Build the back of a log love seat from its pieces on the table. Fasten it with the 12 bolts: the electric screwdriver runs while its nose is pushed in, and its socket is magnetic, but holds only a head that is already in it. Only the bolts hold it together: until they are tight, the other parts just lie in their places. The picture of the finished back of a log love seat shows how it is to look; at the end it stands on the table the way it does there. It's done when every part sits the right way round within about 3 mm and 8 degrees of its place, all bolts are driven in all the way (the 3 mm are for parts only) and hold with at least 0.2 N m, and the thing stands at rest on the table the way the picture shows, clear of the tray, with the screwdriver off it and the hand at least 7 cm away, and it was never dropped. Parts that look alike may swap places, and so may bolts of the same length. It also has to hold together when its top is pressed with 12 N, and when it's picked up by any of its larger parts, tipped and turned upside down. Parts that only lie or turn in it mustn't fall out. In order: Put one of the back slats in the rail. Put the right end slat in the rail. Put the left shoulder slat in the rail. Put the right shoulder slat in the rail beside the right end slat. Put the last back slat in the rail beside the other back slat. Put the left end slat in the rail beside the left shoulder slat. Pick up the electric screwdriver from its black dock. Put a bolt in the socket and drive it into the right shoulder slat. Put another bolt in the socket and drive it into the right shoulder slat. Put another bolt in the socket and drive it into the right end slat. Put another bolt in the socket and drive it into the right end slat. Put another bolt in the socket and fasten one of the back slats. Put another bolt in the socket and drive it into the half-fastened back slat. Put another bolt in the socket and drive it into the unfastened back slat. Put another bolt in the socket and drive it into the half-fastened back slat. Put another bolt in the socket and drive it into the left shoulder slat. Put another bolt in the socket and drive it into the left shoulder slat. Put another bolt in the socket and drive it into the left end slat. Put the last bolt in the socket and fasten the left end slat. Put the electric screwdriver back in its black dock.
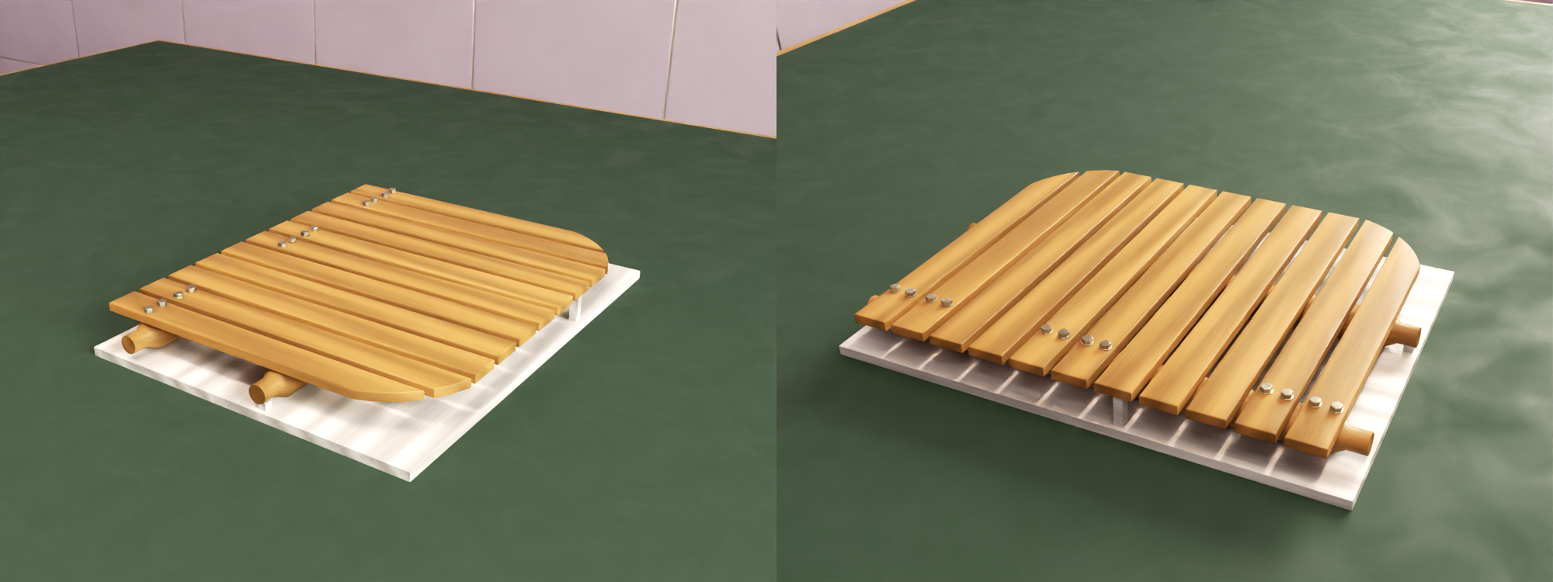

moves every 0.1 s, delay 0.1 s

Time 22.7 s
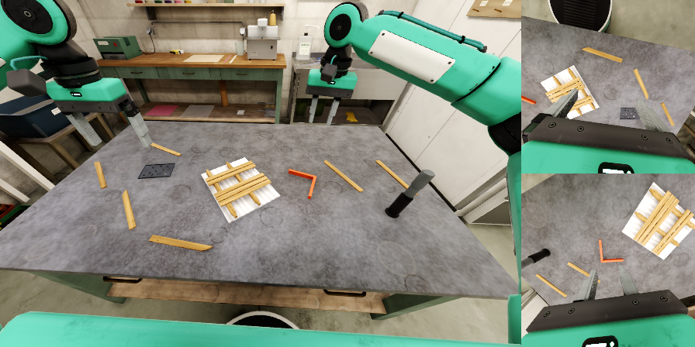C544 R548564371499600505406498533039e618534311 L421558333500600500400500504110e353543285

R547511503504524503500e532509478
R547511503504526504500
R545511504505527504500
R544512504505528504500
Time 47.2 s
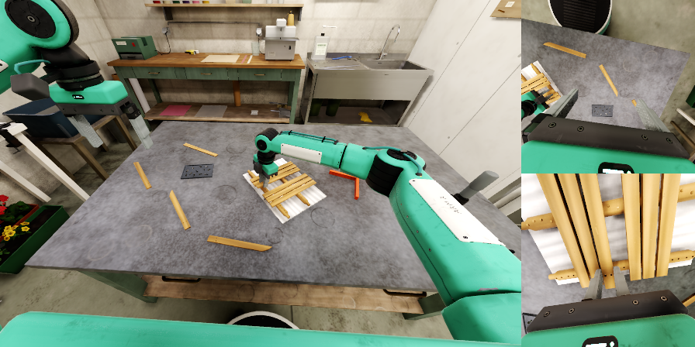C544 R502641379494600497555500417021e582575328 L421559333500600500400500504110e353544284

R501501499
hold
hold
R500499499
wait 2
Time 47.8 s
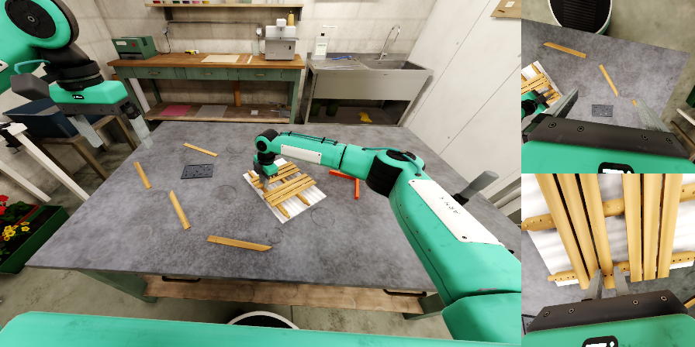C544 R502642379494600497555500417021e582575328 L421559333500600500400500504110e353544284

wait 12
R501499499500500501515
R501499499500500500509
hold
R501495500
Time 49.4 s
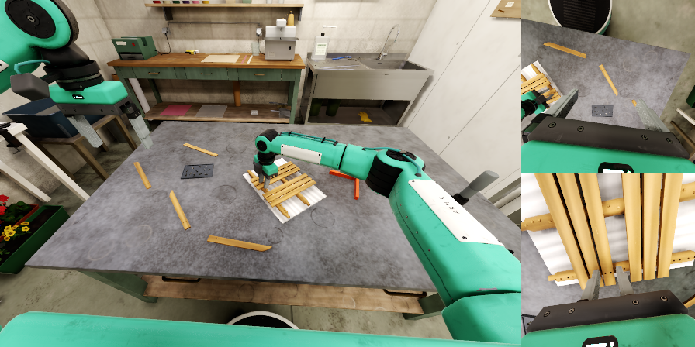C544 R502642379495600497555500417030e582575328 L421559333500600500400500504110e353544284

R503488501e501492501
R511483505
R521483512
R524487514
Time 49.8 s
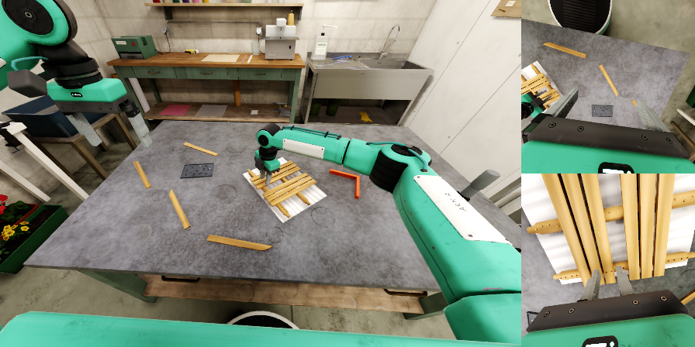C544 R505636381495600497555500417030e583571329 L421558333500600500400500504110e353543284

R519492511
R510496505
hold
R502499499
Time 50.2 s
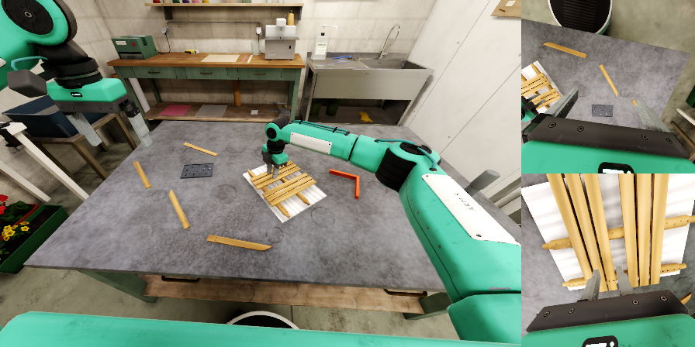C544 R511633385494600496555500417030e586570328 L421558333500600500400500504110e353543284

hold
hold
hold
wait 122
R500496499500500500510
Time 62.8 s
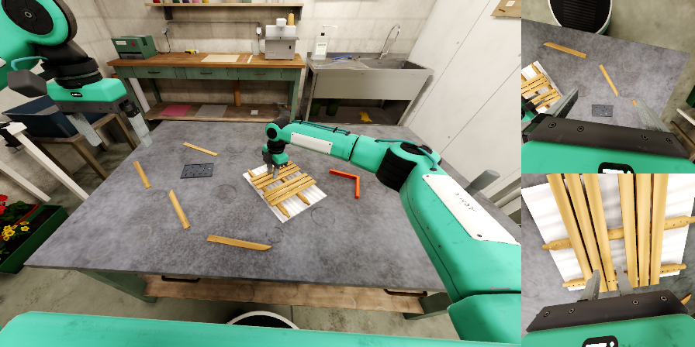C544 R511633385495600497555500417030e586570328 L421558333500600500400500504110e353543284

R500490498
R498484491500502500500
R494482476500505500500e508490498
R489483463500508500500
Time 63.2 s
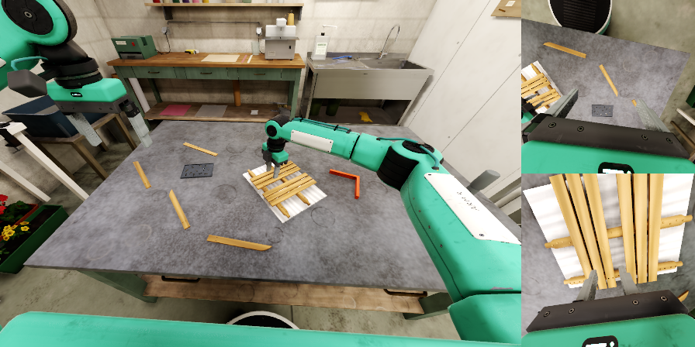C544 R511630384495600496554500416040e587568328 L421558333500600500400500504110e353543284

R485487455500512499500
R483491452500515498500e505496499
R483491453500516498500
R484492452500518498500
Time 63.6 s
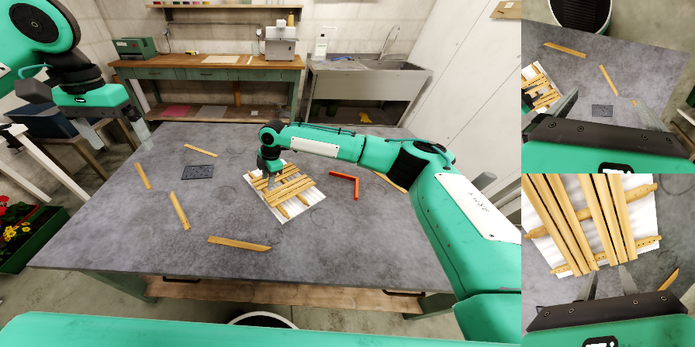C544 R505627367496600498540500408040e591567327 L421560333500600500400500504110e352544284

R483492451499519498500e496495502
R483492451499519499500 Le501501502
R483492450500518499500e490496503
R483490450500517499500 Le500497500
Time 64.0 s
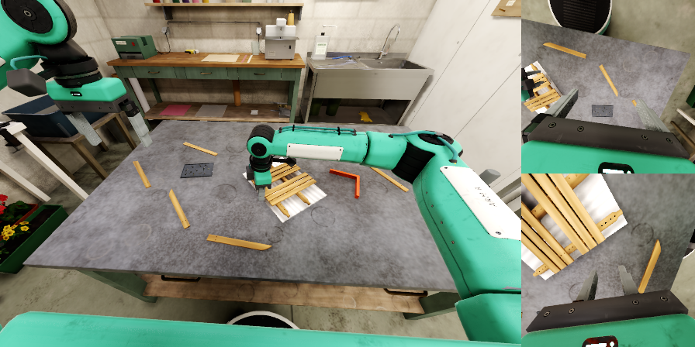C544 R498622347498600499514499401040e590562328 L421558333500600500400500504110e353543285

R484492450500516498500
R484489455500514499500
R485493459500511499500
R488494467500507499500
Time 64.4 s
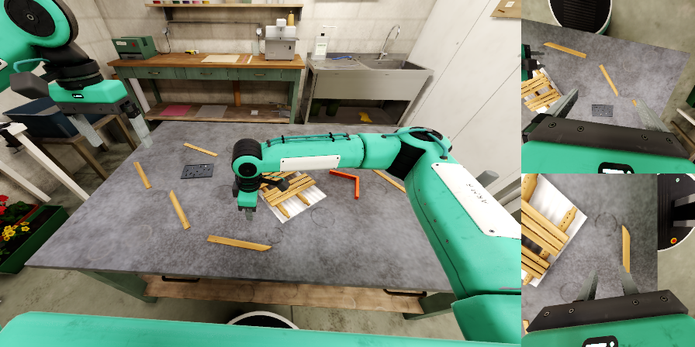C544 R490618325500600501488501401040e582560330 L421559333500600500400500504110e353543284

R492495478500504500500
R495497487
R499498494
R500499497499500500500
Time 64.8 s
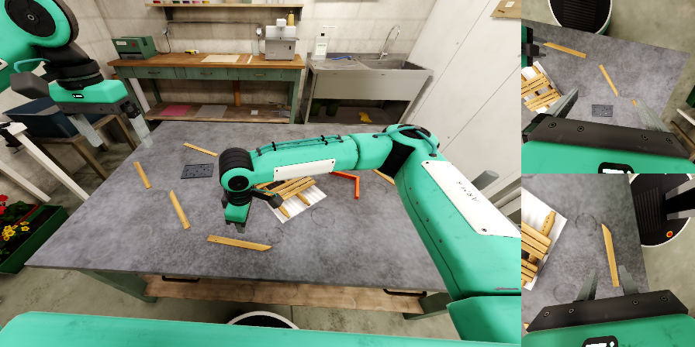C544 R487617317500600501483501401040e579559330 L421559333500600500400500504110e353543285

hold
hold
hold
hold
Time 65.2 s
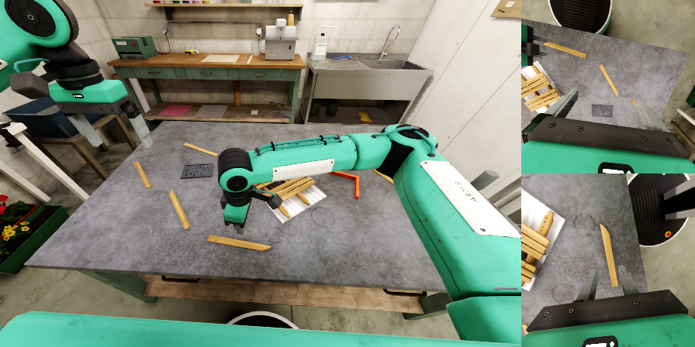C544 R487617316500600500483500401040e579560330 L421559333500600500400500504110e353543284

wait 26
R499502500
R493507501
R485516502
R474526504
R468534505
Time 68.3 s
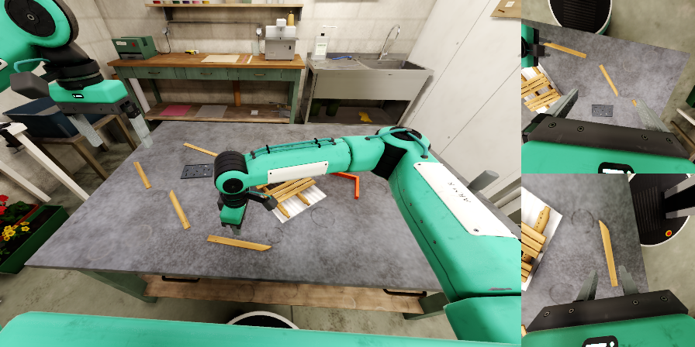C544 R483621317500600500483500401040e575562331 L421559333500600500400500504110e353543285

R465539505
R467538505
R472534505
R478529504
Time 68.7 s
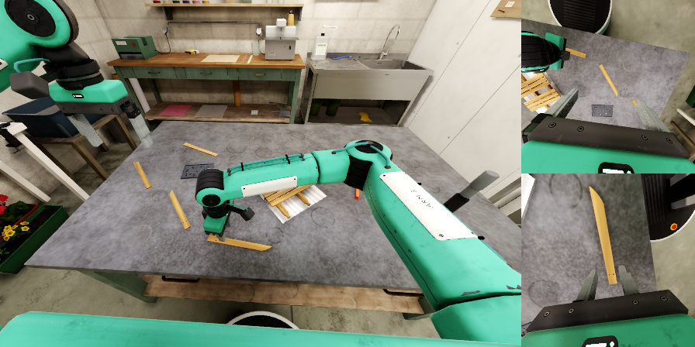C544 R468638320501600500483500401040e558574330 L421559333500600500400500504110e353543284

R485525502e483512497
R491519500
R497513499
R500507499
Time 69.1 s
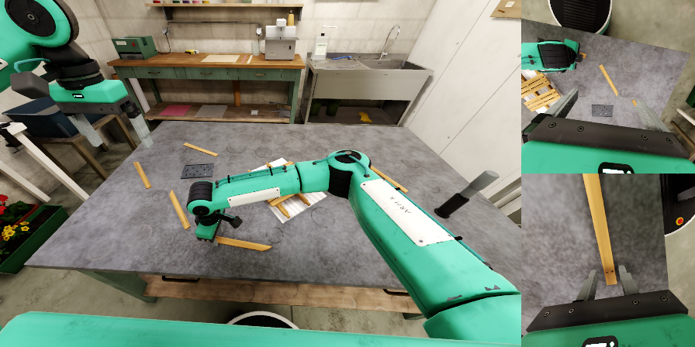C544 R462647321501600500483500401040e553577329 L421559333500600500400500504110e353543285

hold
R501500499
hold
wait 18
R501499499500500500460
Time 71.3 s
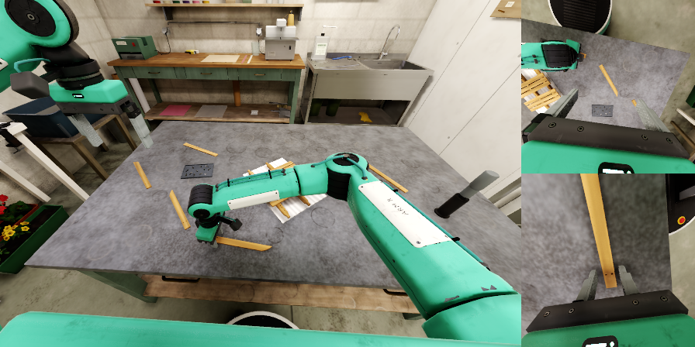C544 R462649321500600500483500401040e553578329 L421559333500600500400500504110e353543285

hold
hold
hold
R501497499
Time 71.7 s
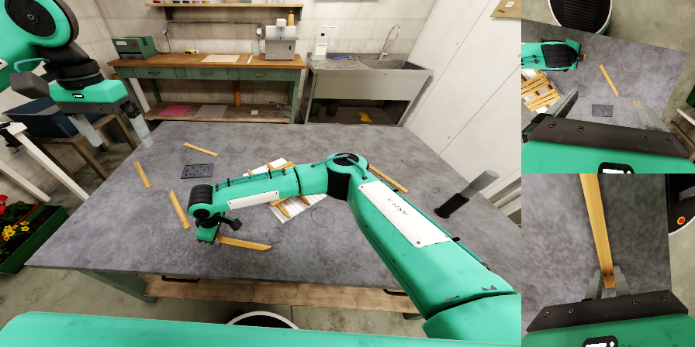C544 R462649321501600500483500401021e553578329 L421559333500600500400500504110e353543285

R500490499
R503482501
R514473506500497500500
R527470511500492500500
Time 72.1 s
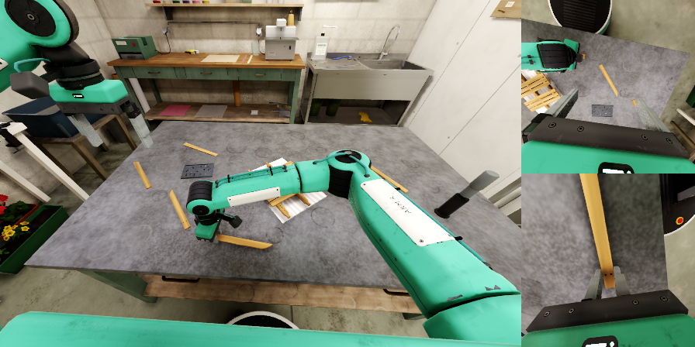C544 R463644321500600500483500401021e554577329 L421559333500600500400500504110e353543285

R540476516500488500500
R547485519500485500500
R550489519500483500500e548488498
R549491518500481500500
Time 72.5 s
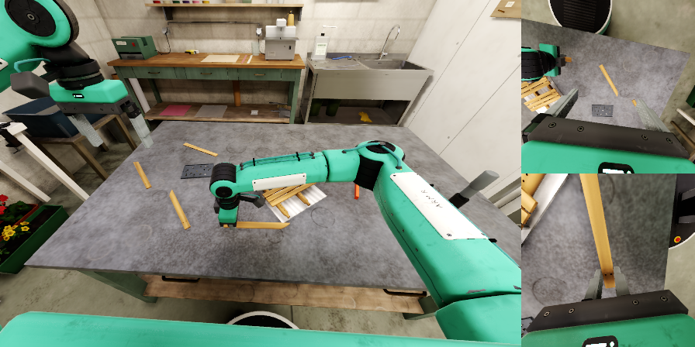C544 R480636329500600500502500400021e569570331 L421559333500600500400500504110e353543285

R548492518500480500500
R547492518500480500500e544491490
R548493518500481500500
R548494518500482500500
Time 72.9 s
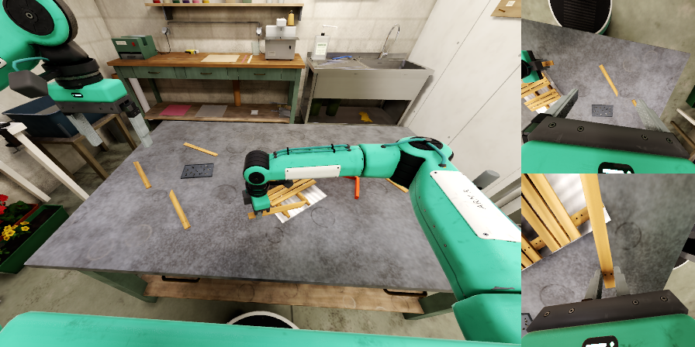C544 R500633337499600500531500405021e590567328 L421559333500600500400500504110e353544284

R548496518500483500500
R546498519500486500500
R538508516500490500500e527500487
R527516511500494500500
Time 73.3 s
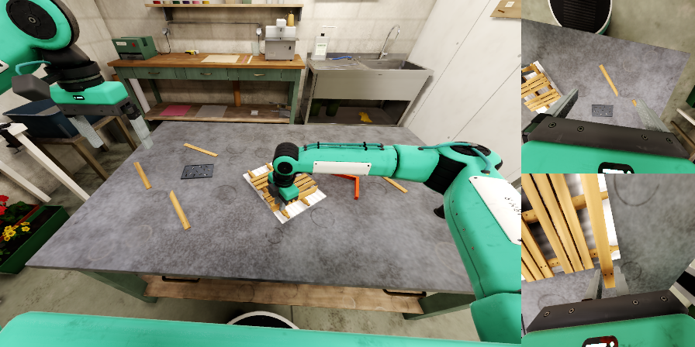C544 R519632345499600499552500414021e607565321 L421559333500600500400500504110e353544284

R513517504501497500500
R504513500
R501507498
R500502499
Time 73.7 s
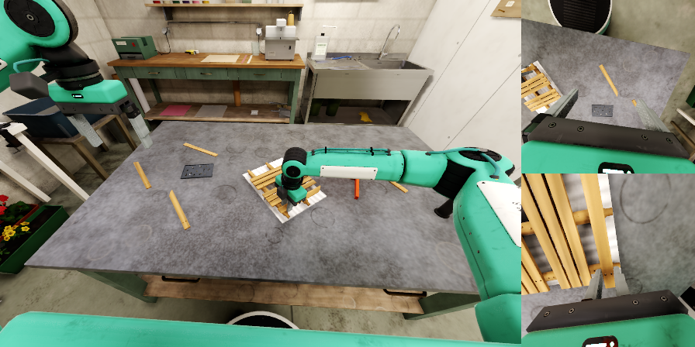C544 R524638347499600500555501417021e612566319 L421559333500600500400500504110e353543284

hold
hold
hold
hold
hold
hold
R501499499
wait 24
R500500499
R500502499
R500504499
R501506499
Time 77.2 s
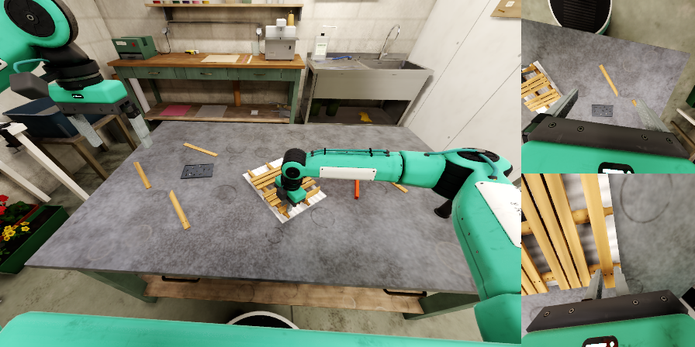C544 R524639347499600500555501417021e611567319 L421559333500600500400500504110e353543284

R501506499500499500500
R501504499
R501502499
R501501499
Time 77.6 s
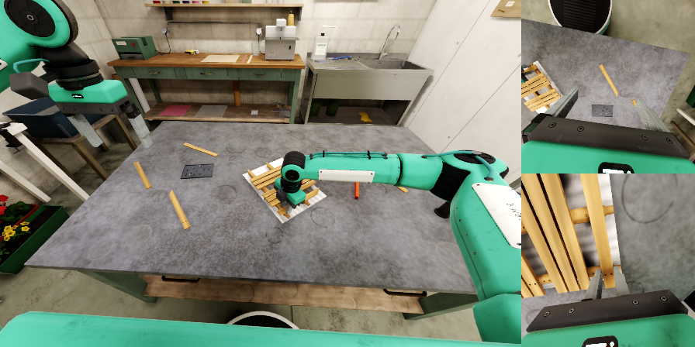C544 R524642347499600500556501417021e611569319 L421559333500600500400500504110e353543284

R501501499
hold
hold
hold
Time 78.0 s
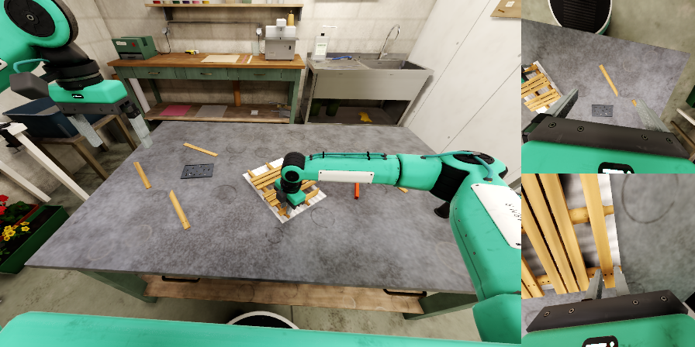C544 R524642347499600500556500417021e611569319 L421559333500600500400500504110e353543284

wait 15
R501499498
hold
R501499498
R500500498
hold
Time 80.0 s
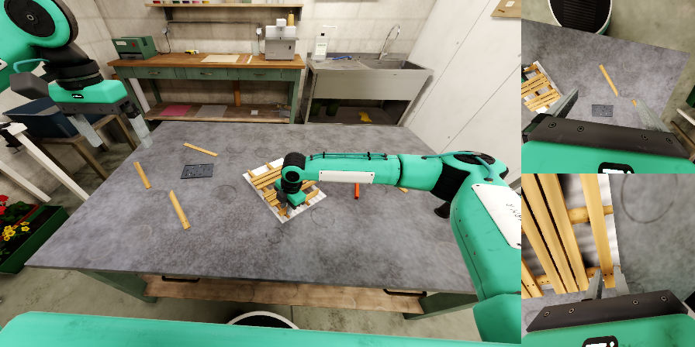C544 R524642347499600500556501417021e611569319 L421559333500600500400500504110e353543284

hold
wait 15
R501499499500500500514
R501499499500500500509
hold
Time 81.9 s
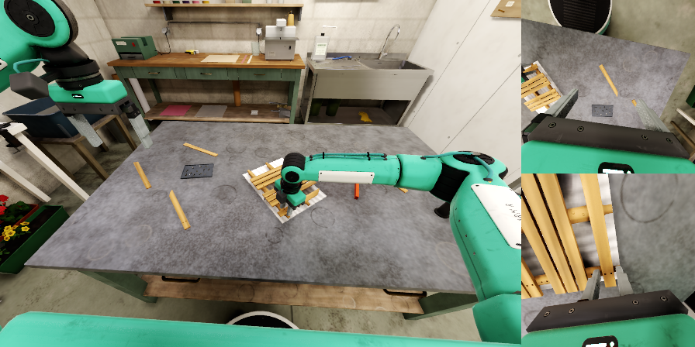C544 R524642347499600500556500417035e611569319 L421559333500600500400500504110e353543284

hold
R501498500
R502493500
R505486502
R514484507
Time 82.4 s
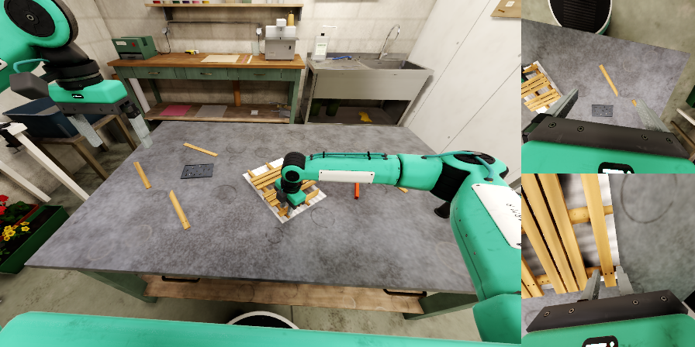C544 R524641347499600500556500417030e612569319 L421559333500600500400500504110e353543284

R523485513
R523489513
R517493509
R508497504
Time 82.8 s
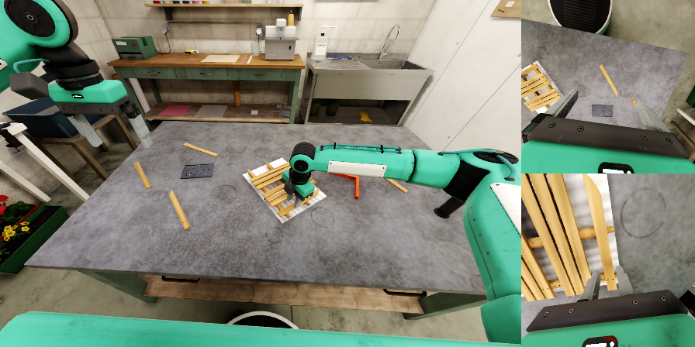C544 R531636351499600500556500417030e617566316 L421559333500600500400500504110e353543284

hold
R501499499
hold
hold
hold
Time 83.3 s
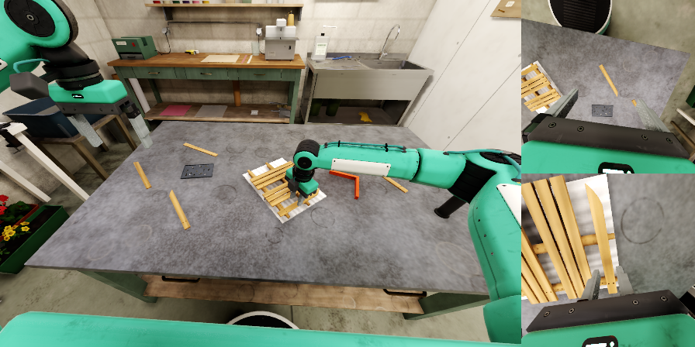C544 R533635353499600500556500417030e618565315 L421559333500600500400500504110e353543284

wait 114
R501498499500501500510
R502491499e500493500
R507485501500504500500 Le501500502
R521484504499513501500
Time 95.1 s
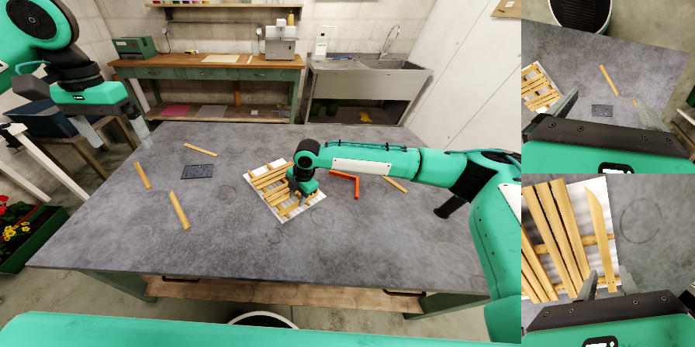C544 R534634353499600500555500416040e618565315 L421560333500600500400500504110e352544284

R534488506499522502500e524496483
R541490509499528503500
R540494508498532503500
R537496509498535503500
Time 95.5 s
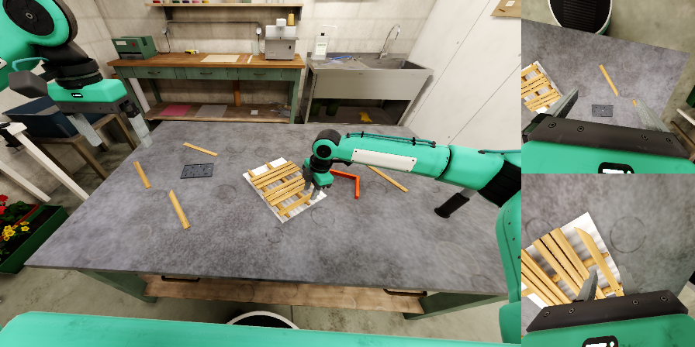C544 R547628356496600499524500403040e627561309 L421558333500600500400500504110e353543285

R535498509498537504500e520500481
R535498509497539504500
R534497509497540503500
R532496508497540504500
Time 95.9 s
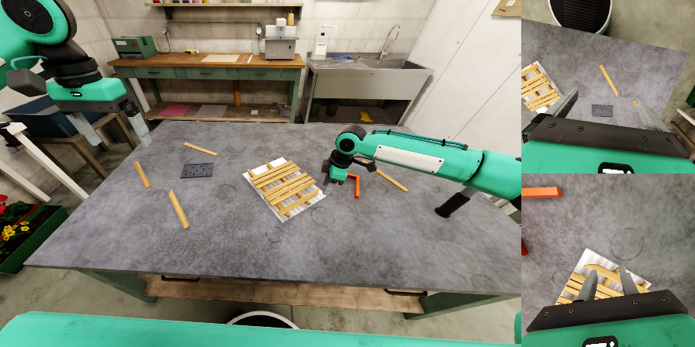C544 R562626361490599499469496405040e636561300 L421558333500600500400500504110e353543285

R531497508497540504500e514499484
R531497508496541504500 Le500497501
R530496508496541505500e511500485
R530497507496541505500
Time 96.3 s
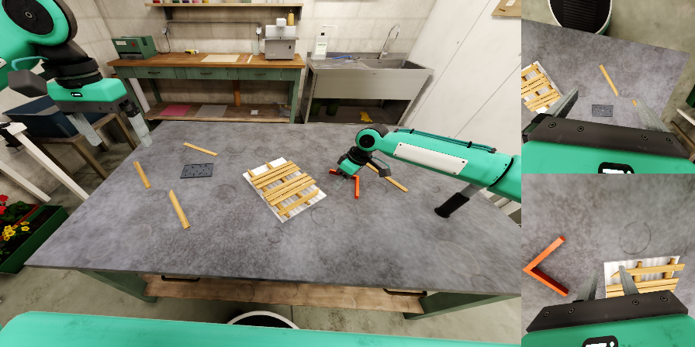C544 R575626365484599502421488439040e642562293 L421559333500600500400500504110e353545285

R531499506495542505500
R529497507495542506500
R529498507495542506500e509499486
R529498507495542506500
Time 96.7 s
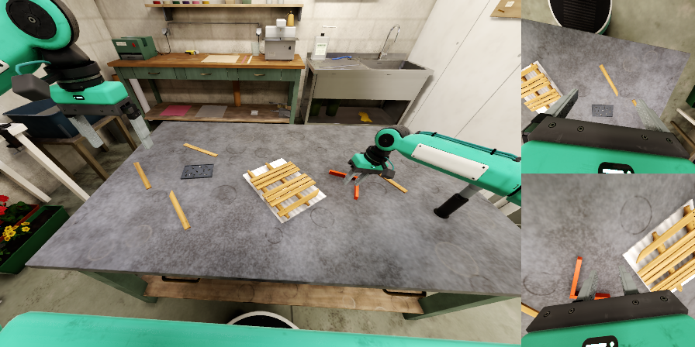C544 R588626368478597506402478497040e647563286 L421559333500600500400500504110e352544284

R529496507495542507500
R529497507495542508500
R530498508495541508500e506499488
R530498508495541508500
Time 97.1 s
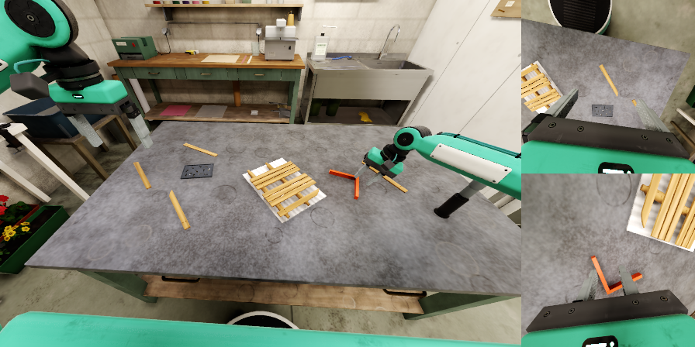C544 R600625372474596514422471556040e651563279 L421559333500600500400500504110e352544285

R529497508495541509500
R529497508495540510500
R530495509495540510500
R532496510495539510500e503498495
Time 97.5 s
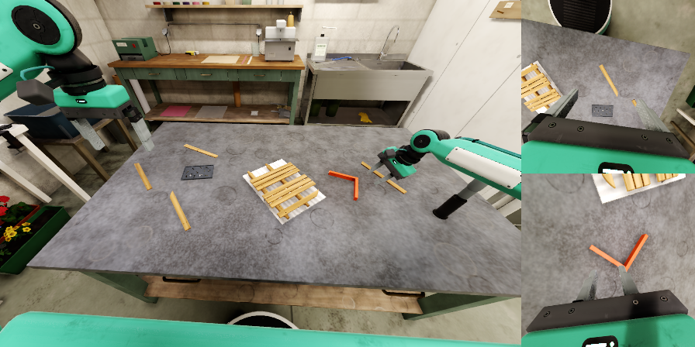C544 R613626376472593522472470591040e654565274 L421561333500600500400500504110e352545284

R533496510495539511500
R534496510495538511500
R534496509496537512500
R536497509497536512500
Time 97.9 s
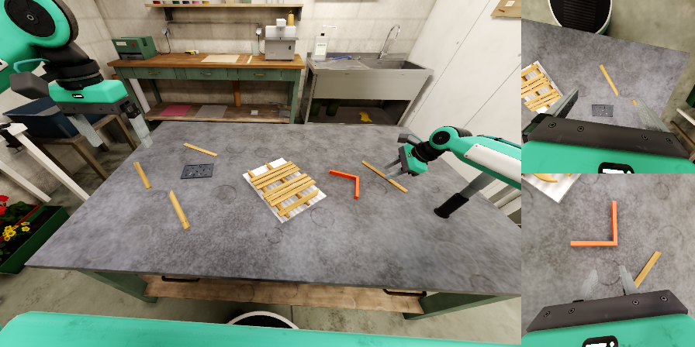C544 R627623381472591530530478593040e655563272 L421559333500600500400500504110e352544285

R538498510497535512500
R540498510497533511500e499498503
R539497510497530510500
R535497508498524509500
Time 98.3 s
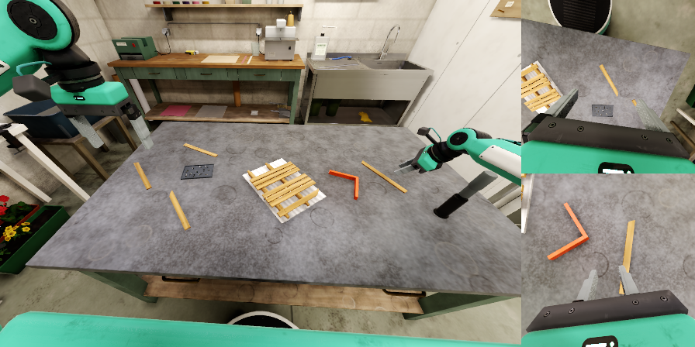C544 R644624385474588539574492567040e655564270 L421560333500600500400500504110e352545284

R528498507499517507500
R520496505500511504500
R512496503500507502500
R506497500
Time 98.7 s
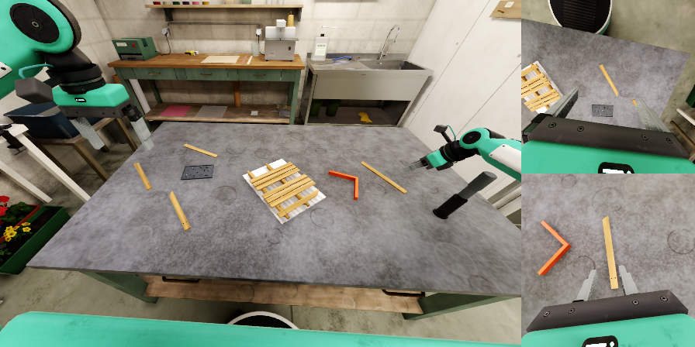C544 R654623388476587544588500548040e655565272 L421560333500600500400500504110e352544284

hold
R499499499
hold
hold
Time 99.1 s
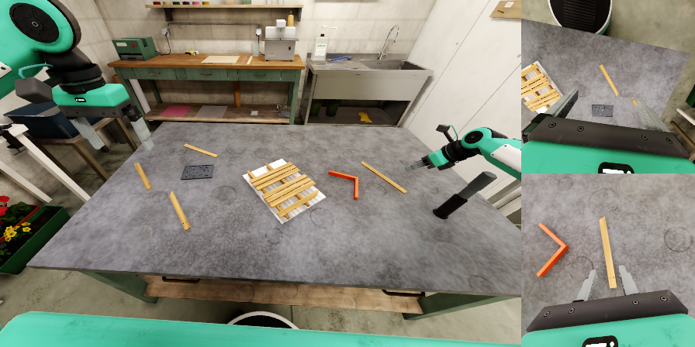C544 R655623388476587544588501547040e655565272 L421560333500600500400500504110e352544284

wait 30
R499503499498500499500
R499510498496500498500
R500520497491500495500
R501529495485500492500
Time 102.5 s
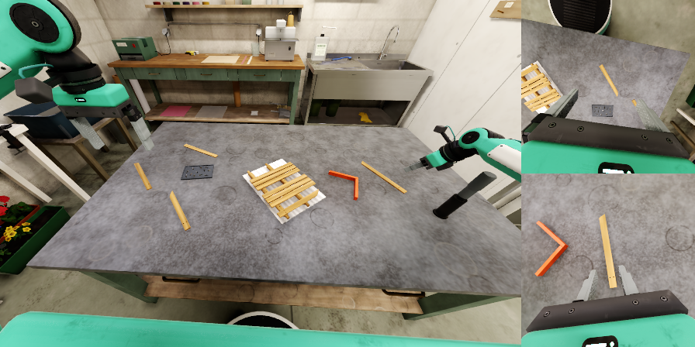C544 R655625388478588541588501547040e654565274 L421560333500600500400500504110e352544284

R501532495481500490500
R501532494479500489500
R501528494481500490500
R500525495484500491500
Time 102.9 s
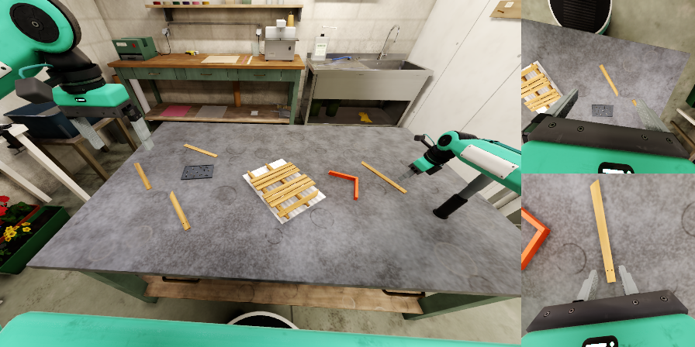C544 R656638386490598518588501547040e647567285 L421560333500600500400500504110e352544284

R501522496489500494500
R500518497493500496500
R500514497e489505513
R499509499
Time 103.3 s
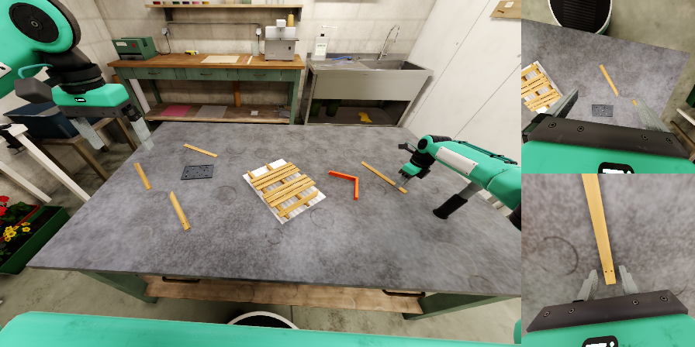C544 R657648385499600500588501547040e639571295 L421560333500600500400500504110e352544284

R500504499
hold
hold
hold
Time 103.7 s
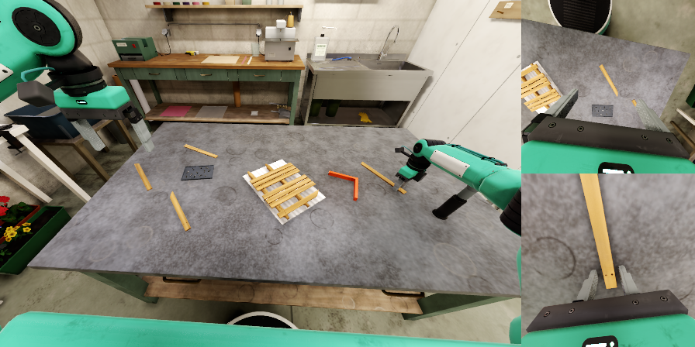C544 R656652385500600500588500547040e638572297 L421561333500600500400500504110e352545284

R500499499
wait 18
R499498499500500500460
hold
hold
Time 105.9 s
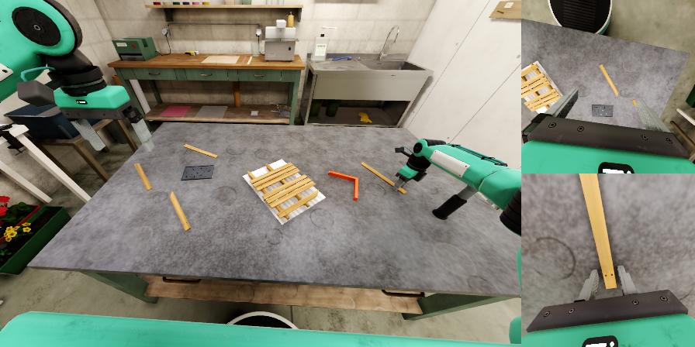C544 R656652385500600500588500547025e638572297 L421561333500600500400500504110e352545284

hold
R500496499
R500489499
R495480500500498500500
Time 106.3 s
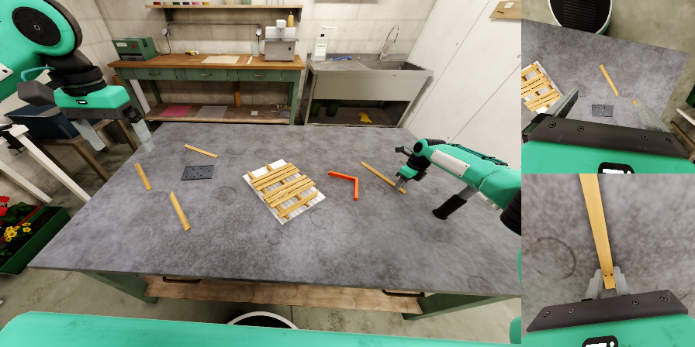C544 R657651385500600500588500547021e638572297 L421561333500600500400500504110e352545284

R483473500500491500500
R471473502500484500500
R460480503500479501500
R455488504500475501500e497493505
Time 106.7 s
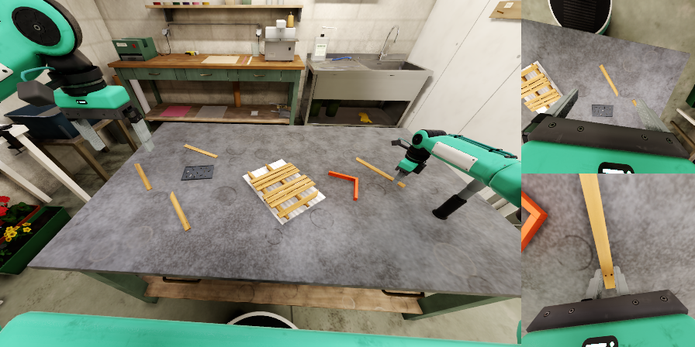C544 R648641386500600500580500560021e640567295 L421561333500600500400500504110e352545284

R454494503500472501500
R456495502500470501500
R456496502500468501500
R456496501500467501500
